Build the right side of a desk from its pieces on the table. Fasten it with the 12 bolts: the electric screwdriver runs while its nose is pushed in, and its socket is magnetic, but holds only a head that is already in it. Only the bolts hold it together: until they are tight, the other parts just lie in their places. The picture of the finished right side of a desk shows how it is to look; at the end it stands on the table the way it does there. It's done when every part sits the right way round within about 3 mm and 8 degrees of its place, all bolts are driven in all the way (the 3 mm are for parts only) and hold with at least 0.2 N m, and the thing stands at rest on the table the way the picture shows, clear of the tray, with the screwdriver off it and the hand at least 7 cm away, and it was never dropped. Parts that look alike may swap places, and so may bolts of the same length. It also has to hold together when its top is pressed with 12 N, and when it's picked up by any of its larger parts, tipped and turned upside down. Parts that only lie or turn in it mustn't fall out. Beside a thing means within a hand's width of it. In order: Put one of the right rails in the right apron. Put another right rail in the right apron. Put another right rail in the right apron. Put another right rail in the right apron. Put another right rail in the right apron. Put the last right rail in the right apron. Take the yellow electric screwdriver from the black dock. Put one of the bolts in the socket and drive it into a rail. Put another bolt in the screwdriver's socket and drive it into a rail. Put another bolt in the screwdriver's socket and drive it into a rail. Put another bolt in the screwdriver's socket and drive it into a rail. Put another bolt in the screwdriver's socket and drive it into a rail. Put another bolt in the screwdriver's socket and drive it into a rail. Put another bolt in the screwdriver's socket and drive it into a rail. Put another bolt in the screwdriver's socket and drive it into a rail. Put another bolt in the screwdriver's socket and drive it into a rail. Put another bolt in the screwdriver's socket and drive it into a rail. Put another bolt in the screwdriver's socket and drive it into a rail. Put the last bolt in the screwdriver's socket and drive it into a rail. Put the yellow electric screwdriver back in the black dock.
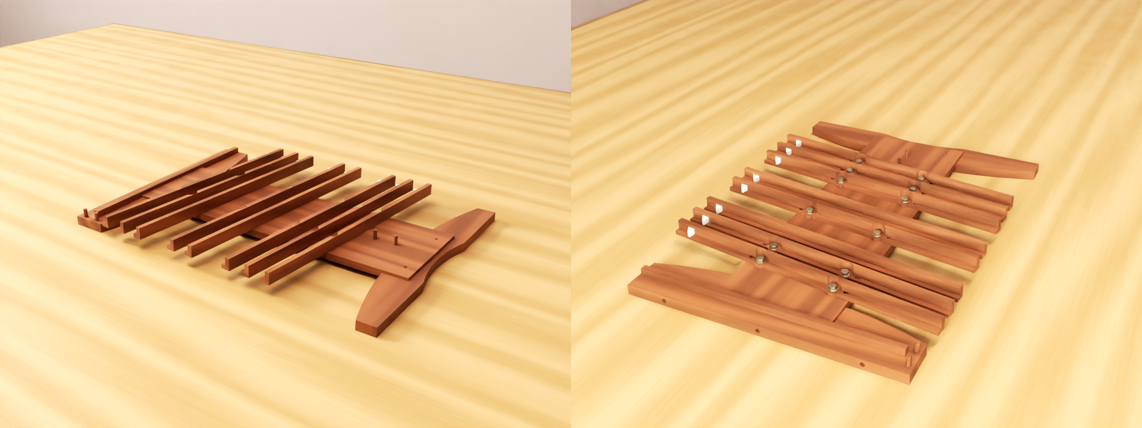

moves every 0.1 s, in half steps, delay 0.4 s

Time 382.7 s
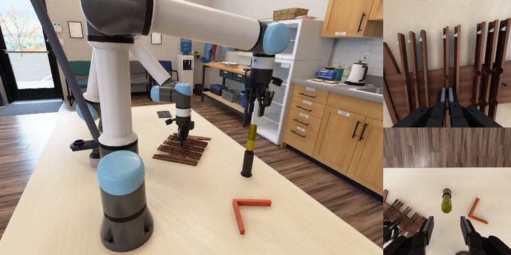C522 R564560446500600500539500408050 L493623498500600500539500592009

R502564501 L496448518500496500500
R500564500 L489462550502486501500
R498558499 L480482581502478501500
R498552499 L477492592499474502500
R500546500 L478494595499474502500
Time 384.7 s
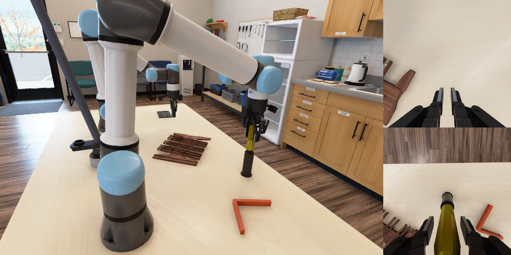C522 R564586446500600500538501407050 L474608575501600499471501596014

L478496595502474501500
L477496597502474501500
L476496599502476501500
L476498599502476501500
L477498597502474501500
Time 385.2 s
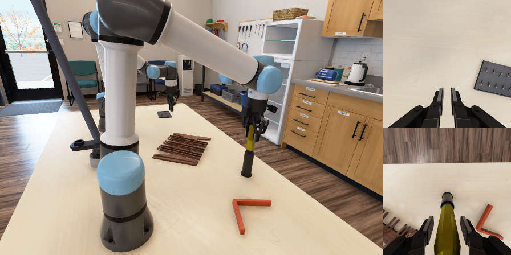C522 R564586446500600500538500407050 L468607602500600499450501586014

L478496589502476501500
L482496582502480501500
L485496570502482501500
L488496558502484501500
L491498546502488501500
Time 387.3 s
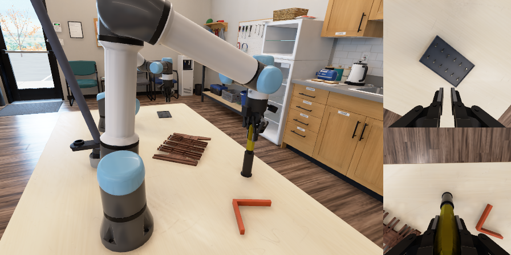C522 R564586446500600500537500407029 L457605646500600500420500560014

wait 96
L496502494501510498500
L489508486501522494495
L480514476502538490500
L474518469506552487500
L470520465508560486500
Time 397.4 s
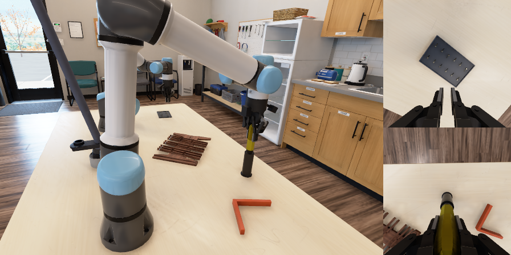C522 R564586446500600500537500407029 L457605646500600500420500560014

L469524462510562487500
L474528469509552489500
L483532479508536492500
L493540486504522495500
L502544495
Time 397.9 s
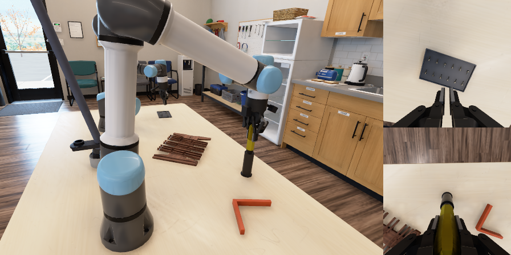C522 R564586446500600500537500407029 L452609639510599502450503586008

L504538500
L504526500
L503514499
hold
hold
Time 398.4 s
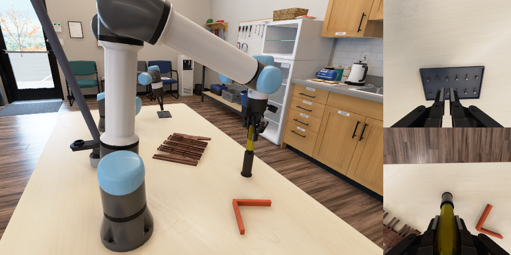C522 R564586446500600500537500407029 L448618634517598504478500598008

L500500500
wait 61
L502502501
L504510502
L504516502
L504514502
L504510502
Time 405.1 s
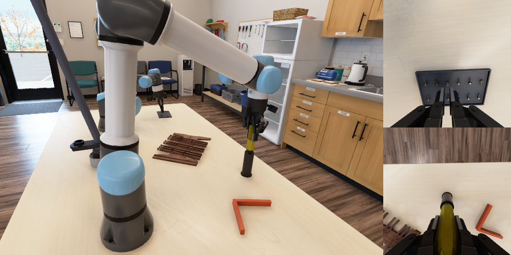C522 R564586446500600500537500407029 L449622634517598504478500598008

L502506501
L501504498
L501504498
L498504499
hold
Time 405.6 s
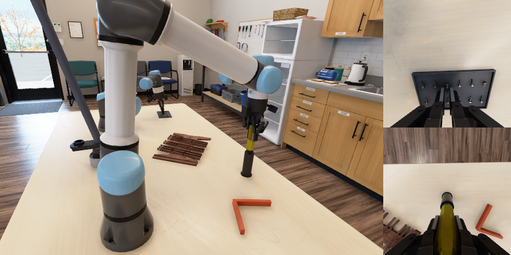C522 R564586446500600500537500407029 L450625634517598504478500598008

hold
hold
hold
hold
hold
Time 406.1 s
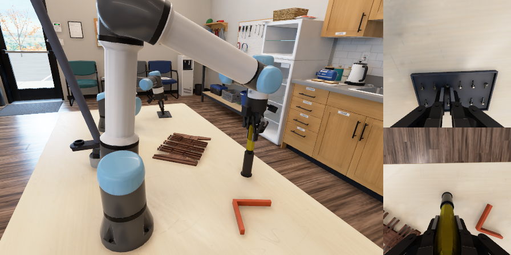C522 R564586446500600500537500407029 L450626634517598504478500598008

hold
hold
L500502500500502500492
hold
hold
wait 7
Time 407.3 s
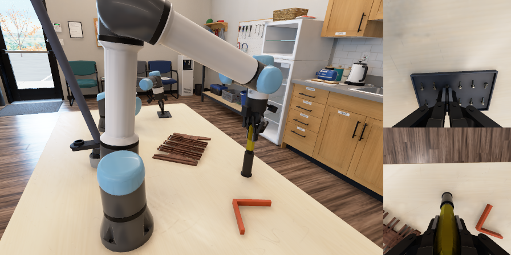C522 R564586446500600500537500407029 L450626634517598504479500598002

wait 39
R500488500 L498490499
R500466500 L496474500
R500438500 L496452498
R498418499 L498438495
R499406497 L510442476489492504500
R501406498 L530464446474480510500
R498412505 L542486424462474516500
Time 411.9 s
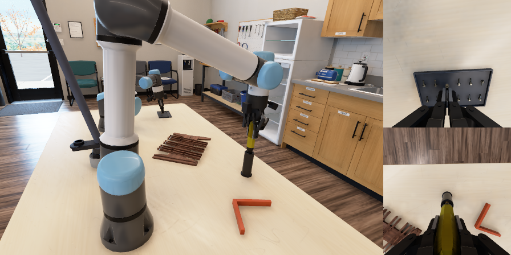C522 R564582446500600500537500407029 L449622634517598504479500598002

R491416516 L548496416457472518500
R477440538500498500500 L550502415456472520500
R458474565502496501500 L554506412457472523500
R448500584501496503500 L556506413458472525500
R444510587499496502500 L553504414462472527500
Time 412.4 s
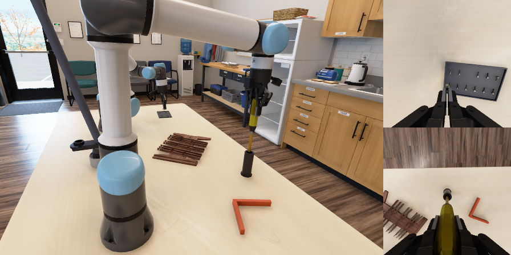C522 R563558447500600500537500407029 L455612621510599487464515592002

R444510587499494502500 L553506414461472529500
R447508586502494501500 L551508413462474531500
R446508588504496502500 L551508413463474534500
R445508590504496502500 L553504414465476535500
R443510591501496503500 L556504413463478539500
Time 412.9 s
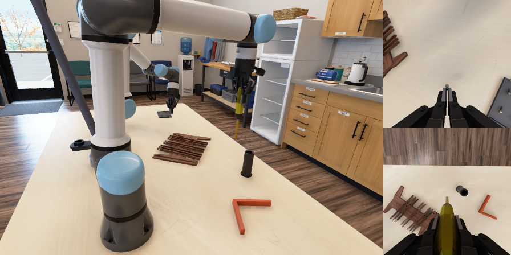C522 R551554466499600499540499409029 L470613598496589454436533570002

R445512590501496503500 L555506415465480539500
R445512590502494501500 L551506420468484538500
R447508586502494501500 L546502424471486537500
R445506585502496501500 L540502434475488533500
R445504585501496503500 L530504446479490528500
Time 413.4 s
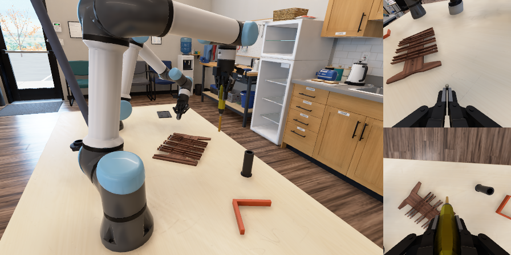C522 R536557490498600500544500410029 L484614575482566427413525544002

R445506585501496503500 L523504458483494523500
R447512586504496502500 L518504469488496517500
R448512589504494502500 L511504481493498510500
R451510588502494501500
R451508586501496503500
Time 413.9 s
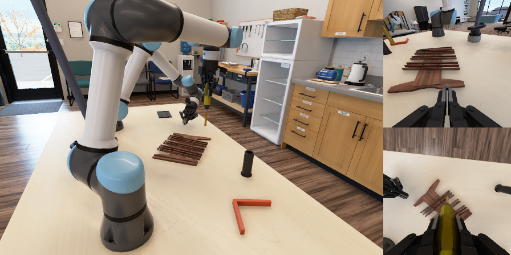C522 R521559514498600500548501412029 L494615557474542413405505531002

R453508582501496503500
R457506573502496501500
R462506557
R470504544502498501500
R479504532
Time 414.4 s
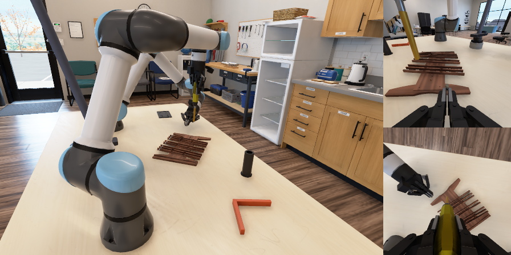C522 R507562538496600500552502415029 L496615554472537411405500530002

R487502520
hold
hold
hold
hold
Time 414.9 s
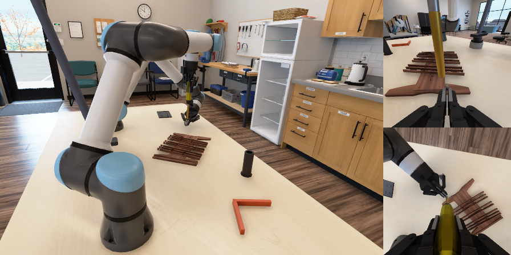C522 R498564551496600501554503416029 L496615554472537411405500530002

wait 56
R498500499
R497506497
R495512496
R493514495
R495512498
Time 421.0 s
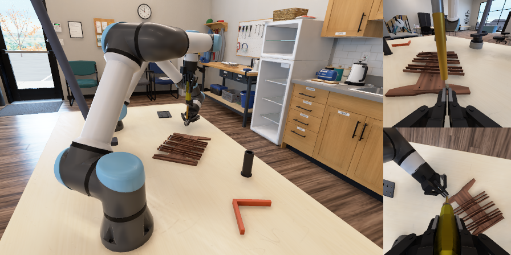C522 R498564551496600501554503416029 L496615554472537411405500530002

R498508499
R498506499
R500502500
R500500500
hold
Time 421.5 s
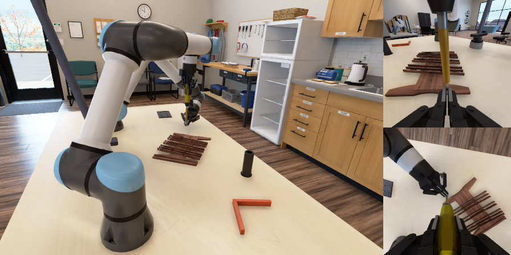C522 R497567550496600501554503416029 L496615554472537411405500530002

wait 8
R500500500
R500502500
R500502500
R500502500
R500502500
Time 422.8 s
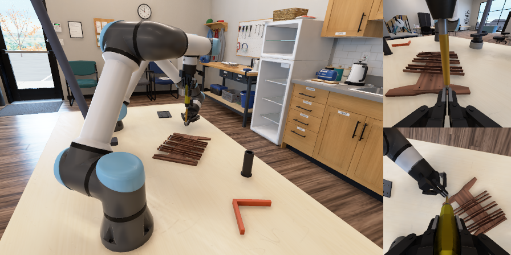C522 R497568550496600501554503416029 L496615554472537411405500530002

R500502500
R500502500
R500502500
R500502500
L500498500
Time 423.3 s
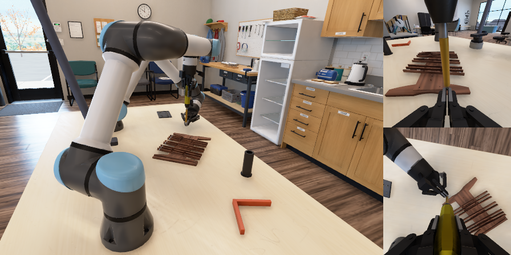C522 R497569550496600501554503416029 L496615554472537411405500530002

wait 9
R498500499
hold
R500500500
hold
hold
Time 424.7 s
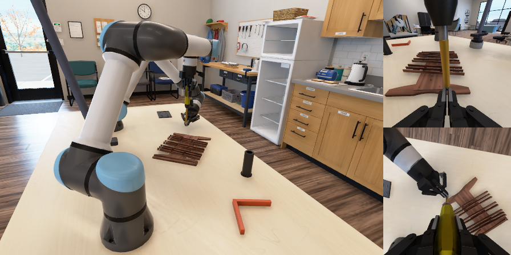C522 R497570550496600501554503416029 L496615554472537411405500530002

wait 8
R500500500500508500500
R500500500500522500500
R500500500497532501500
R500500500497536501500
R500500500498536499500
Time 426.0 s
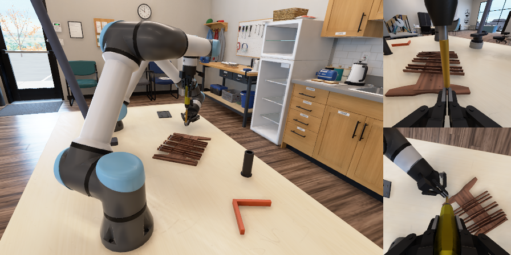C522 R497569550496600501554503416029 L496615554472537411405500530002

R500498500498536499500
R500500500497538501500
R500500500499538502500
R500498500500528500500
R500496500
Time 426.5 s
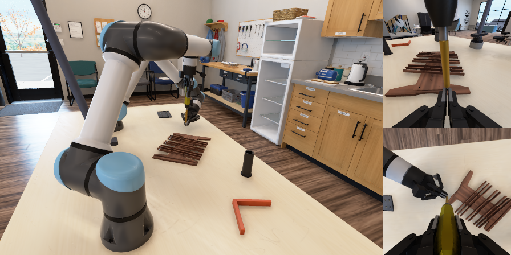C522 R497570550496600501528502404029 L496615554472537411405500530002

R500496500500502500500
hold
hold
hold
hold
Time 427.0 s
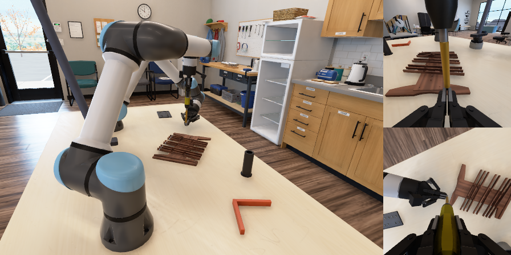C522 R497570550496600501502501400029 L496615554472537411405500530002

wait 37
R500498500
hold
R500500500
hold
L500502500500500500514
L500500500500500500508
hold
hold
hold
hold
R501498498 L502500501
R500492489 L504492515
R500486476 L508484532499498502500
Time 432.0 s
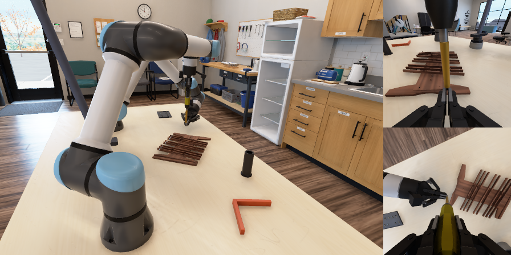C522 R497570550496600501502501400029 L496615554472537411405500530013

R499486454 L503480547508496508500
R497494431 L493486556517494516500
R497500413499500497500 L478490569532486532500
R495502406 L463498580546476544495
R496502404 L454500585554468550500
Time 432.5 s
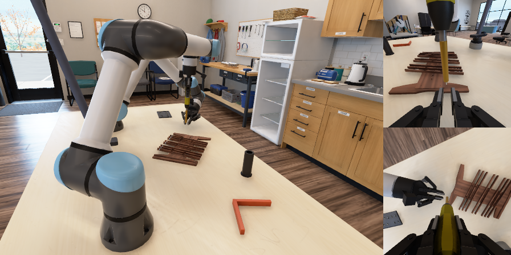C522 R497569548496600501502501400029 L497613557473537411404500529014

R499502403498500499500 L448500589559464550500
R498502405497500497500 L450502589561460546500
R499502403 L452502590561456544500
R499502403 L450502589559452539500
R500500406498500499500 L450500589559448535500
